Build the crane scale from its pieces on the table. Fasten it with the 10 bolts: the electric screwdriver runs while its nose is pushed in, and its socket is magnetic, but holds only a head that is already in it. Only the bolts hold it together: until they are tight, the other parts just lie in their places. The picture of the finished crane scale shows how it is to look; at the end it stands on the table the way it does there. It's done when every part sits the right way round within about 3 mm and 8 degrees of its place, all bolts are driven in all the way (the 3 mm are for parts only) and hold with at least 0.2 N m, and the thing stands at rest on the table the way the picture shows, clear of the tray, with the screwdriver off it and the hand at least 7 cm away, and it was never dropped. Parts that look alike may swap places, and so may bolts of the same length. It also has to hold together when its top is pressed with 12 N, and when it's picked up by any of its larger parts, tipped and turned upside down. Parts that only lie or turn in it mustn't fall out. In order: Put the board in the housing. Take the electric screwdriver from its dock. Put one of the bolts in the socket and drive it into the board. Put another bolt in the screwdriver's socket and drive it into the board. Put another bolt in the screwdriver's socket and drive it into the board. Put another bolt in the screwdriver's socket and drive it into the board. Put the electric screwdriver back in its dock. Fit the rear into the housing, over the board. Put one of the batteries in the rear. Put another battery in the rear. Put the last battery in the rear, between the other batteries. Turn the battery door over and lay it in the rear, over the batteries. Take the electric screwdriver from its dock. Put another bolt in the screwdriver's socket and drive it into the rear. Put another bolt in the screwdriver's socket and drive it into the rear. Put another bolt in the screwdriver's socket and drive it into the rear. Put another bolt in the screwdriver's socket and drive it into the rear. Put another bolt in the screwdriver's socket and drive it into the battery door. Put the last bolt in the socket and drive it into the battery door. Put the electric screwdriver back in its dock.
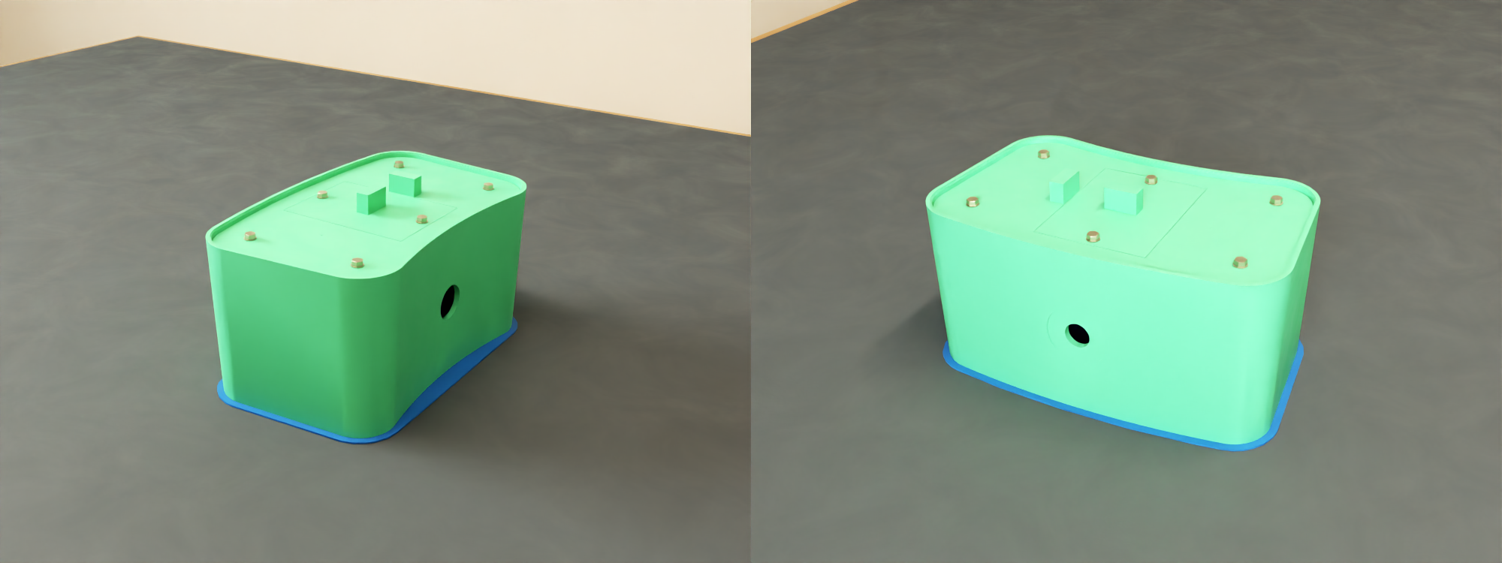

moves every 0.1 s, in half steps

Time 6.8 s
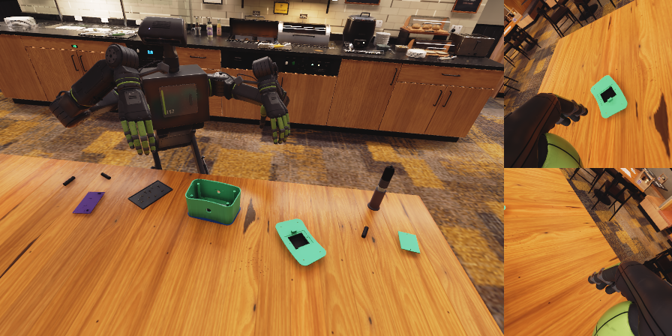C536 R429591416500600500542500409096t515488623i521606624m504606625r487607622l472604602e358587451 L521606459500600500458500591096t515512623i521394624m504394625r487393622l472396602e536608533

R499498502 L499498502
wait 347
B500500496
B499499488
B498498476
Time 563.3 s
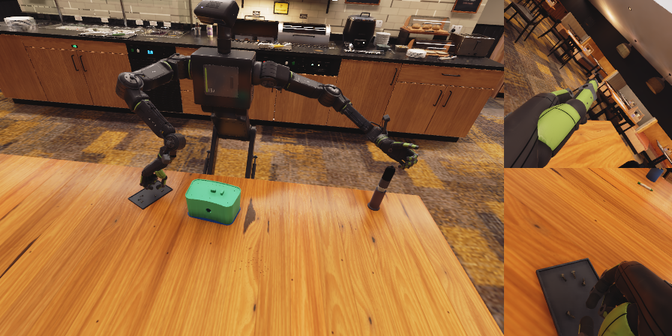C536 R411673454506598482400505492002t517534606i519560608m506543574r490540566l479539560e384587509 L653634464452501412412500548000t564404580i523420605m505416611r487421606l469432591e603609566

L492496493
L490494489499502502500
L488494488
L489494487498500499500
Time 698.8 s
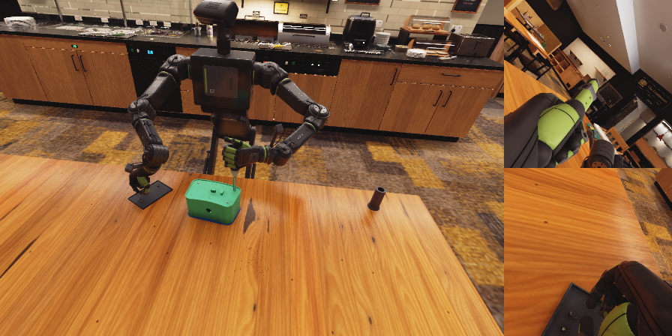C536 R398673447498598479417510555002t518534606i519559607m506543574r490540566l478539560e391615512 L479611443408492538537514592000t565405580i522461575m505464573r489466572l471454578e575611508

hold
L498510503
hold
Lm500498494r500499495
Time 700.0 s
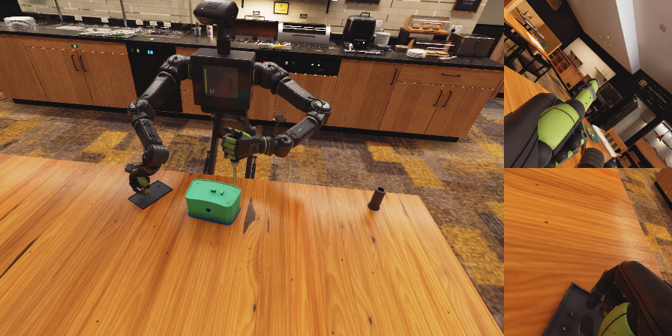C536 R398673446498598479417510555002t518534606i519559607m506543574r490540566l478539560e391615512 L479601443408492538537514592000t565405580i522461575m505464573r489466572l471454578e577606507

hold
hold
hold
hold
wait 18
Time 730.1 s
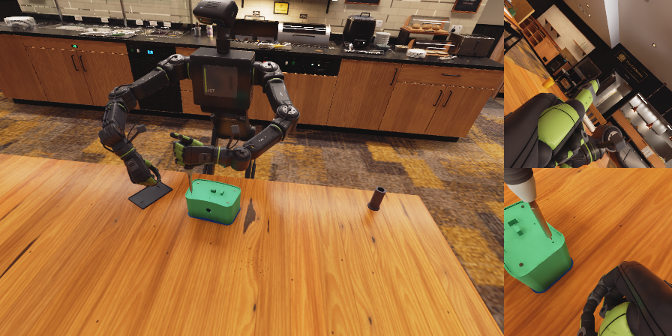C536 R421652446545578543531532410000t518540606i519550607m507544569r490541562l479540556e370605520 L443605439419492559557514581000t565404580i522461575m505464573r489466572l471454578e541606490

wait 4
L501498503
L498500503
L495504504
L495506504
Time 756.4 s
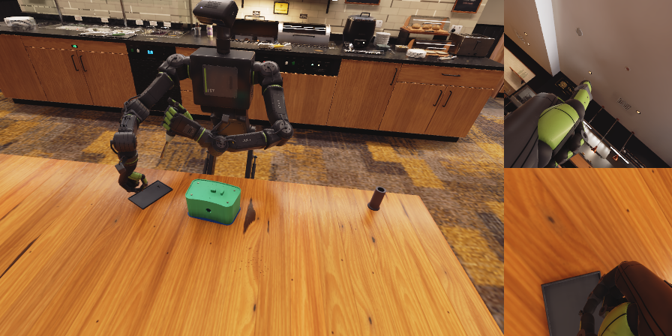C536 R402666447555582515418557490000t518538606i519551607m507543570r490540563l478539557e382617517 L431591476434470569551550570000t556400578i522461574m505465573r489466572l471454578e538626498

R498490515484460449500e454512535 L486488547494504515500
R501490514481460449500 L496494523498502508500
R504488514476462451500i500499500
R505488512473464451500
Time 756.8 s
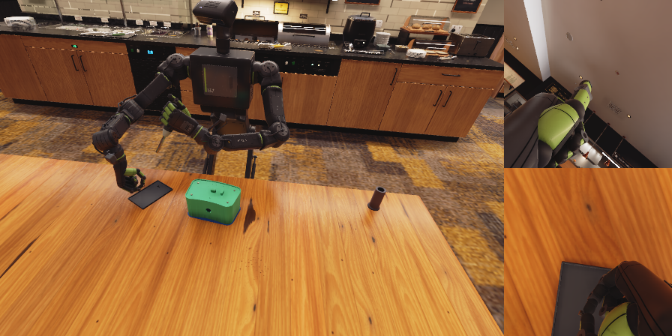C536 R403664450577559524452578459000t518538606i519551608m507543570r490540563l478539557e373621525 L430590480436467570548554569000t556400578i522461574m505465573r489466572l471454578e535630499

R504488514471464450500
R502488515468466451500t500502500
R504490514466468455500
R506490513464468455500
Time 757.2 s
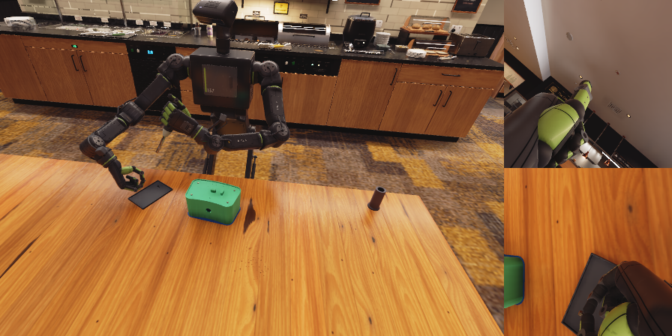C536 R403661453587536533495574433000t518538606i519551608m507543570r490540563l478539557e372626530 L429590480436468570549554569000t556400578i522461574m505465573r489466572l471454578e535630499

R510488515459470455500i500498499
R510486515455472457500
R509486517450480463500
R509486517444490469500
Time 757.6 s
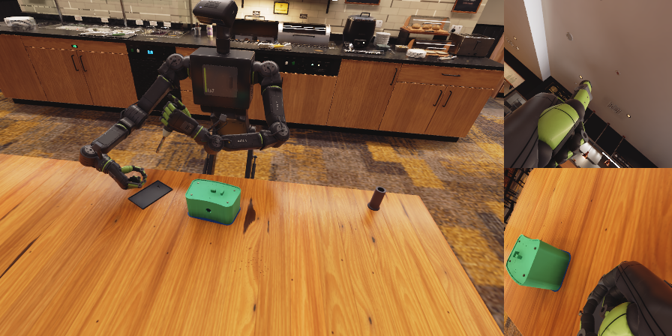C536 R405658456589523539527542413000t518538606i519551608m507543570r490540563l478539557e375630530 L430590480436468570549554569000t556400578i522461574m505465573r489466572l471454578e535630499

R505486519440498472500
R506484517439504473500t501501499
R505488515451506480500
R505492508476502490500
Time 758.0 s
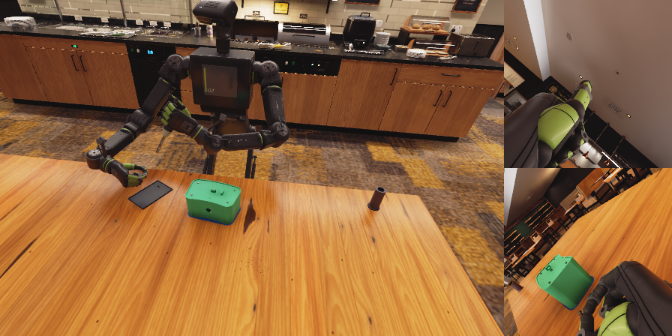C536 R406656458594521528529501404000t518538606i519550608m507543570r490540563l478539557e377639538 L429590480436468570549554569000t556400578i522461574m505465573r489466572l471454578e535630499

Rt500502499i500499499
R502498501500500500500
hold
hold
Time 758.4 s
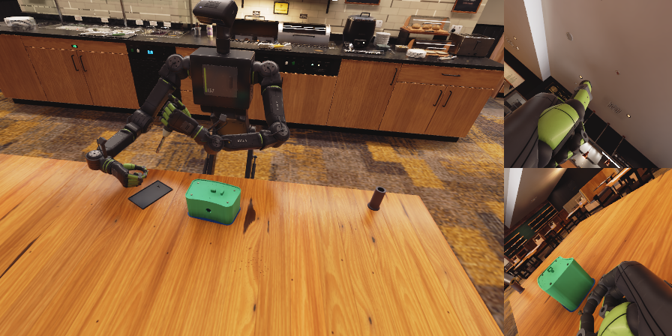C536 R406656458594521528529500404000t518538606i519551608m507543570r490540563l478539557e377640538 L430590480436468570549554569000t556400578i522461574m505465573r489466572l471454578e535630499

R502496504
hold
hold
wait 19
R508486502497500505500t500504498i501497499
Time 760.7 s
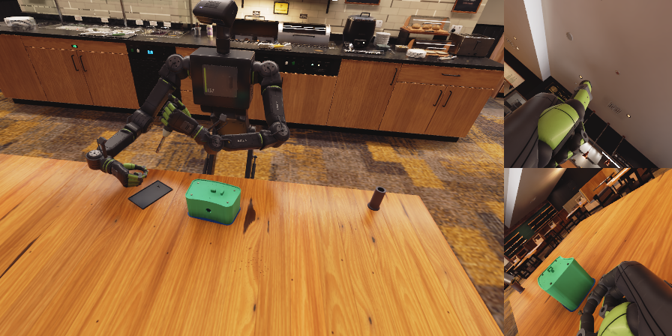C536 R406655458594521528529500404000t518538606i519551608m507543570r490540563l478539557e377640538 L430590480436468570549554569000t556400578i522461574m505465573r489466572l471454578e535630499

R518466506494502518500t500507496i501494497m500500498r500501498l500501498
R524448510492502525500t501510495i502491495m500500497r500500497l501501498e472502532
R530438513490502529500t501510494m500500497r500500497l501501498 L502496504497500501500
R532440512489504531500i502491494m500500497r500500497l501501498
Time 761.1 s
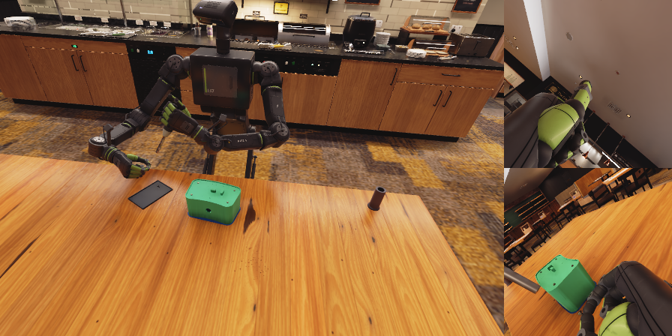C536 R410647460589538525528499404000t518538606i519550608m507543568r490541560l479540555e372640544 L430590480436468570549554569000t556400578i522461574m505465573r489466572l471454578e535630499

R533444510490504529500m500500497l500500498
R525458508492502521500m500500497r500501497l500500498
R513478505l500501498
Rm500501498
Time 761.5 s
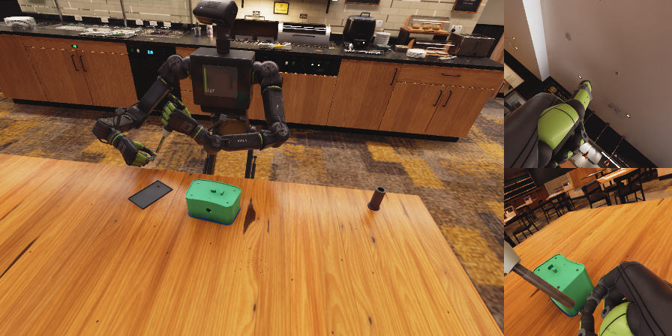C536 R415639461582553521526498403000t518538606i519550608m507544564r490541557l479541552e368638546 L430590480437468570548554569000t556400578i522461574m505465573r489466572l471454578e535630499

R501496503r499501499l500501499
Rm500501499
Rr499501499
Rr500501499
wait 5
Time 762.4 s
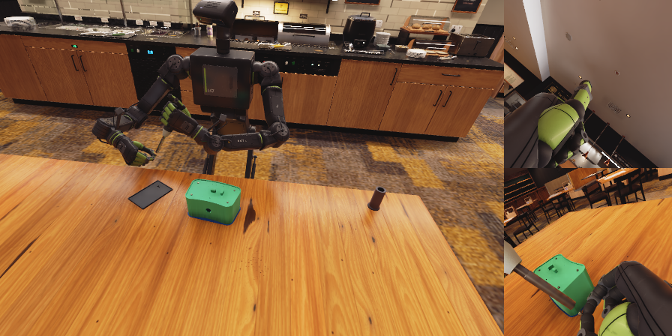C536 R415639461582553521526498403000t518538606i519550608m507545563r490543556l478542551e368638546 L429590480436468570548554569000t556400578i522461574m505465573r489466572l471454578e535630499

R502498501499500502500
hold
hold
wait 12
R503496502500502500500
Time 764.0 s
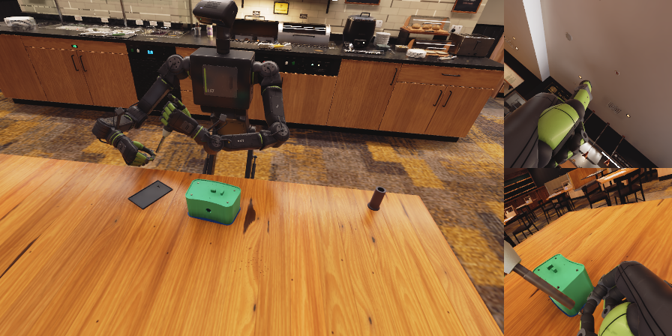C536 R415639461582553521526498403000t518538606i519550608m507545563r490543556l478542551e368638546 L429590480436468570548554569000t556400578i522461574m505465573r489466572l471454578e535630499

R506490501504514498500
R510486503508524495500
R509486505505516496500
R507488504
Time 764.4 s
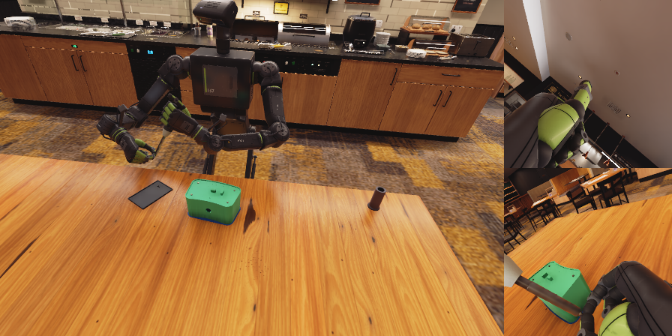C536 R416636461585550513515500401000t518538606i519550608m507545563r490543556l478542551e367639550 L429590480436468570548554569000t556400578i522461574m505465573r489466572l471454578e535630499

R503490502
R501492503
R498494503499500497500
R498496503498498492500
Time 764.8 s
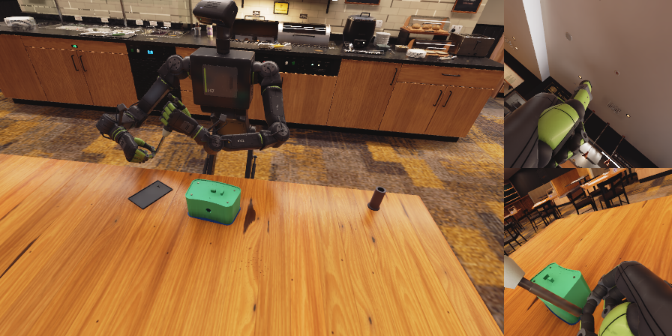C536 R416635461586549513515500401000t518538606i519550608m507545563r490543556l478542551e367639550 L429590480437468570548554569000t556400578i522461574m505465573r489466572l471454578e535630499

R503496502498496485500
R507498500497494477500
R507500500495492474500
R504500500494494475500
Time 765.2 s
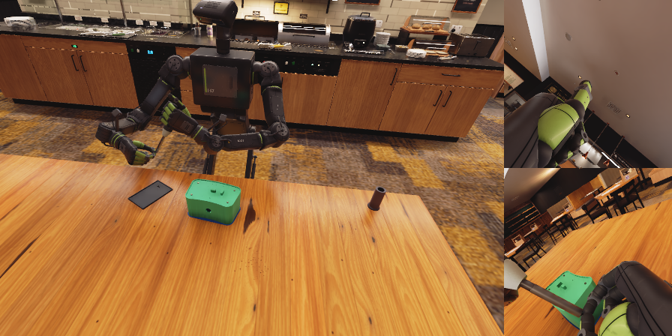C536 R416635461592536516519495402000t517538606i519550608m507545563r490543556l478542551e371643549 L430590480437468570548554569000t556400578i522461574m505465573r489466572l471454578e535630499

R503498502496496486500
hold
R503496502500500500500t502511494
hold
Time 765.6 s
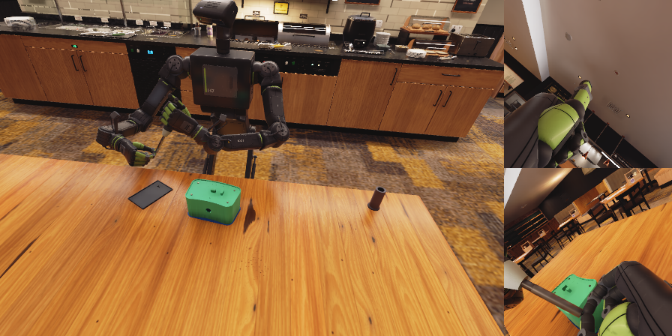C536 R417635461594530517520492402000t517538606i519550608m507545563r490543556l478542551e373644549 L429590480437468570548554569000t556400578i522461574m505465573r489466572l471454578e535630499

hold
hold
hold
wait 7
Rt502509494i502493495
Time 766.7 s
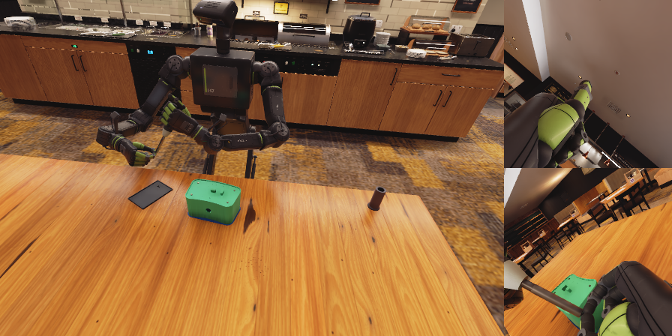C536 R417635461594530517520492402000t517538607i519550608m507545563r490543556l478542551e373644549 L430590480436468570548554569000t556400578i522461574m505465573r489466572l471454578e535630499

R501498503t502508495i501494496
R501500503t502506496i501496497
R499502502t501505497i501497498
R498506499m500500501r500500501
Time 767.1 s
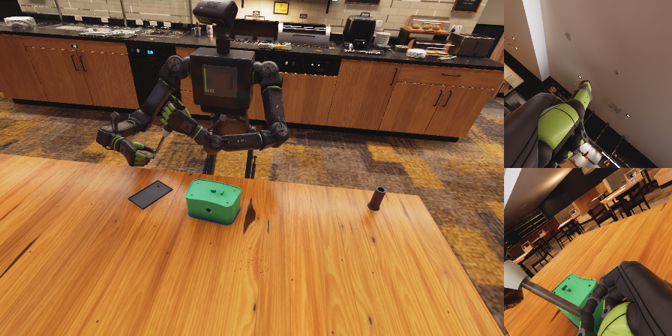C536 R416636461594530517520492402000t518538606i519551608m507545563r490543556l478542551e373644549 L429590480437468570548554569000t556400578i522461574m505465573r489466572l471454578e535630499

R495512497t500504498i500498499m500500502r500499502l500499501
R494514499m500499503l500499502
R496508500t500503498m500499503r500499503l501499503
Rt499501499m500500503
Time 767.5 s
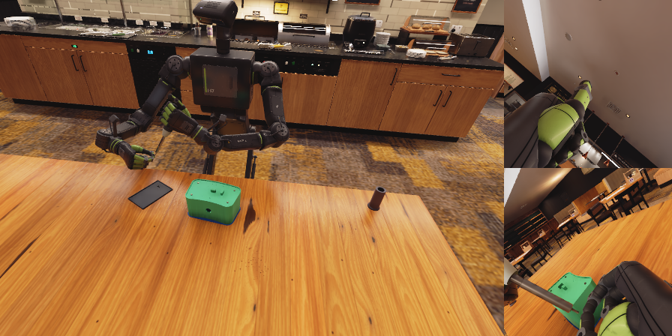C536 R415639460594530517520492402000t518539606i519550608m507544566r490542558l478541553e373644549 L429590480437468570548554569000t556400578i522461574m505465573r489466572l471454578e535630499

R503498502i500499499m500500502r500500502
R503498502m500500502r500500502l500500501
Rl500499501
Rt500501500m500500502l500499501
Rl500500501
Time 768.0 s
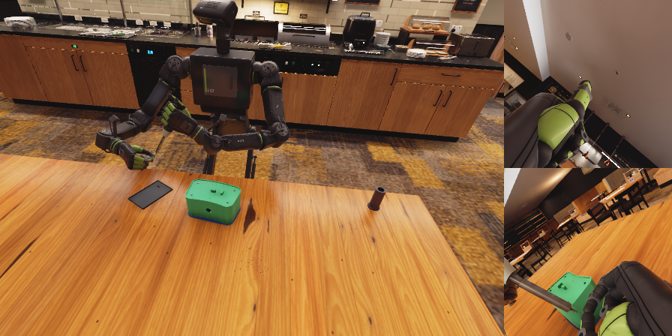C536 R415639460594530517520492402000t517539606i519550607m507544569r490541561l479540555e374644549 L429590480436468570548554569000t556400578i522461574m505465573r489466572l471454578e535630499

hold
Rr500499501
hold
hold
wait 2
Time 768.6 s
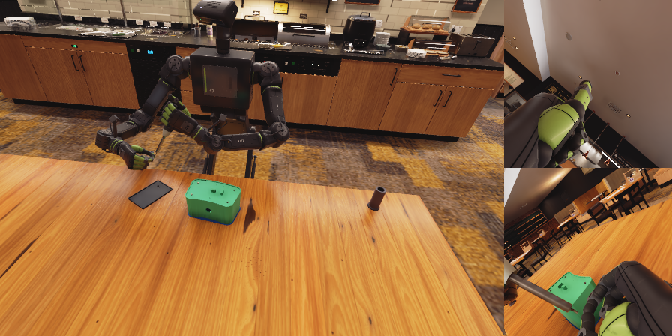C536 R415639460594530517520492402000t517539606i519550607m507544569r490541562l478540556e374644549 L429590480436468570548554569000t556400578i522461574m505465573r489466572l471454578e535630499

hold
hold
hold
hold
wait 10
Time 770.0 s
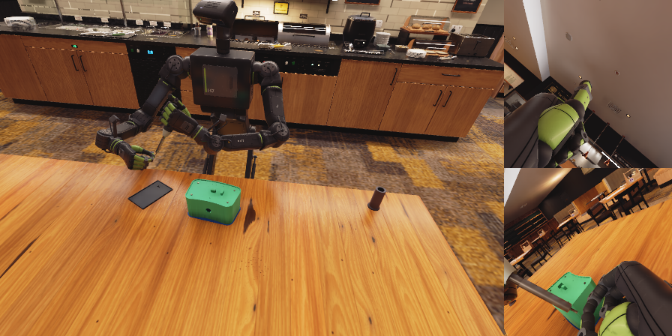C536 R415639460594530517520492402000t517539606i519550607m507544569r490541562l478540556e374644549 L429590480436468570548554569000t556400578i522461574m505465573r489466572l471454578e535630499

hold
hold
hold
hold
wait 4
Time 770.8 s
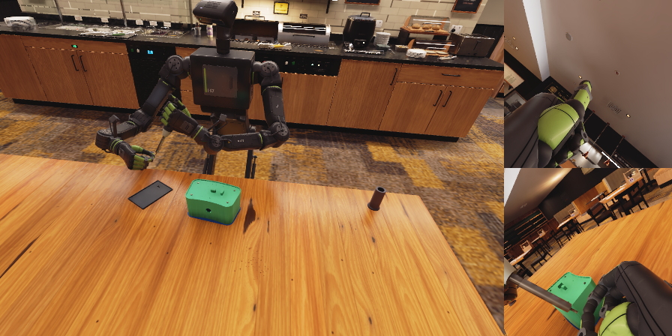C536 R415639460594530517520492402000t517539606i519550607m507544569r490541562l478540556e374644549 L429590480436468570548554569000t556400578i522461574m505465573r489466572l471454578e535630499

hold
hold
hold
hold
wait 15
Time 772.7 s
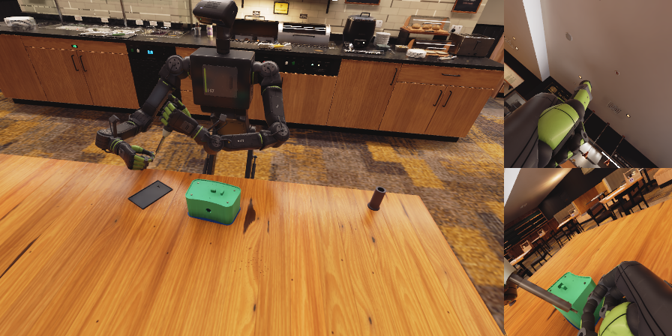C536 R415639460594530517520492402000t517539606i519550607m507544569r490541562l478540556e374644549 L429590480436468570548554569000t556400578i522461574m505465573r489466572l471454578e535630499

R504498500501500503500 L505494499
R516496496505498515500 L520488486501498494500
R531496491510498527500 L535486468504496489500
R537496489511498532500 L550498443507492481500
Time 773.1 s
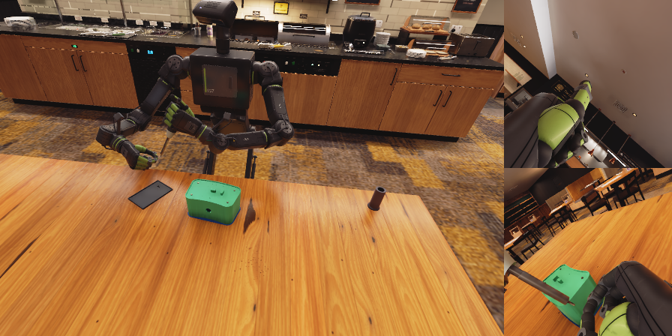C536 R419639459589542520521500402000t517539606i519550607m507544569r490541562l478540556e372642546 L434589475433470568550549571000t556400578i522461574m505465573r489466572l471454578e539627498

R537496489511498532500 L555514423510488476500
R534494490511500532500 L555520414511488474500
R534494490511500532500 L553520415509488473500
R533496492511498532500 L552516417509488473500
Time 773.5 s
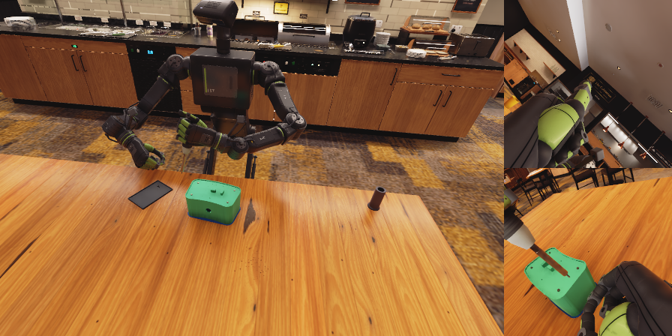C536 R426639456576560525521514403000t517539606i519550607m507544569r490541562l478540556e371635539 L445594455422479559551532580000t556400578i522461574m505465573r489466572l471454578e550617496

R536498491509498531500 L552514417511488474500
R535498488508498533500 L553516415509488473500
R534500490511498532500 L551520421508488475500
R530504492510498529500 L537532445506492482500
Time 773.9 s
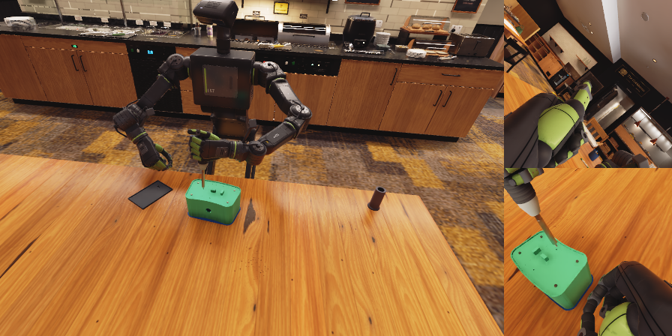C536 R433641453559574532517527405000t517539606i519550607m507544569r490541562l478540556e374628529 L456600436414490551549516586000t556400578i522461574m505465573r489466572l471454578e554606493

R524508495508498526500 L517540471504496489500
R513506498504500516500 L503524490501498494500
L499504502
hold
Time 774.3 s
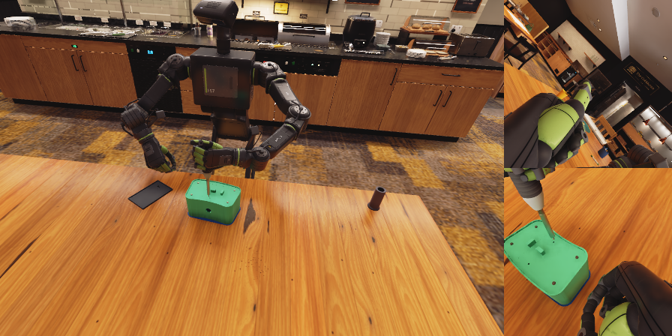C536 R435642453552578534515531406000t517539606i519550607m507544569r490541562l478540556e377625525 L457605433414492550548513587000t556400578i522461574m505465573r489466572l471454578e552606493

hold
hold
hold
hold
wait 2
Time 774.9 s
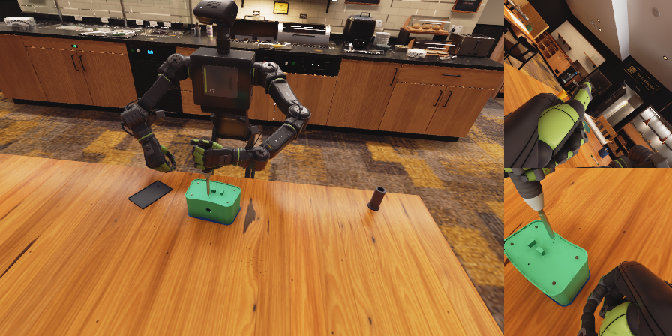C536 R435642453552578534515531406000t517539606i519550607m507544569r490541562l478540556e377625525 L457605433413492549548513587000t556400578i522461574m505465573r489466572l471454578e552606493

hold
hold
hold
hold
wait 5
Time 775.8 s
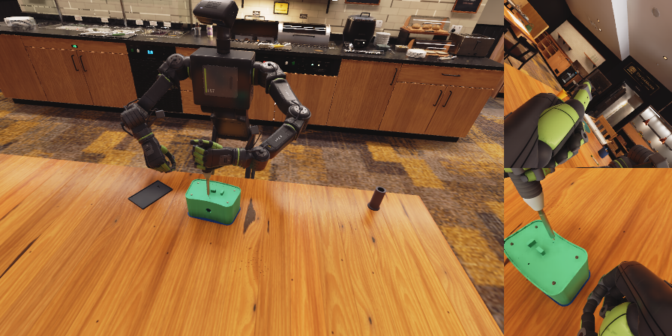C536 R435642453552578534515531406000t517539606i519550607m507544569r490541562l478540556e377625525 L457605434413492549548513587000t556400578i522461574m505465573r489466572l471454578e552606493

hold
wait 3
L500498504
L499500509
L500504512
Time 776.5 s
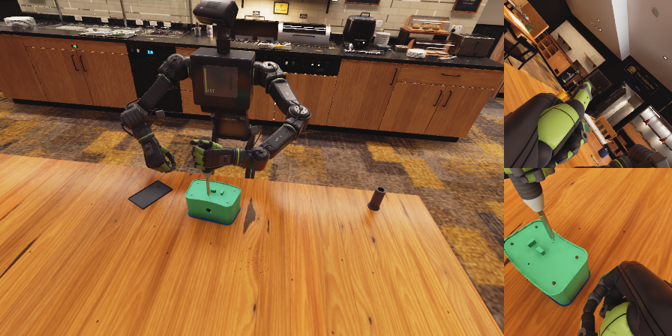C536 R435642453552578534515531406000t517539606i519550607m507544569r490541562l478540556e377625525 L457605434413492549548513587000t556400578i522461574m505465573r489466572l471454578e553607493

L503504506
L503504502
L503504499
L502502501
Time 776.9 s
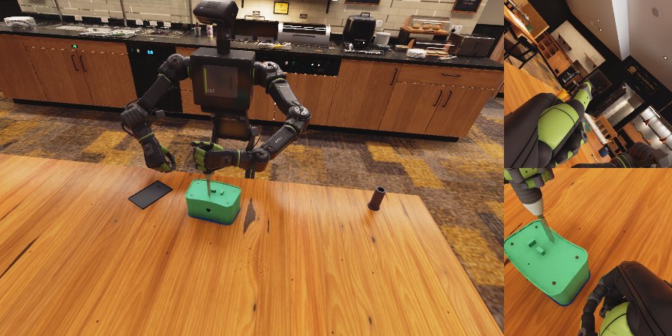C536 R435642453552578534515531406000t517539606i519550607m507544569r490541562l478540556e377625525 L458607434413492549548513587000t556400578i522461574m505465573r489466572l471454578e553608493

L502500504
L502500504
L501502503
L501496503
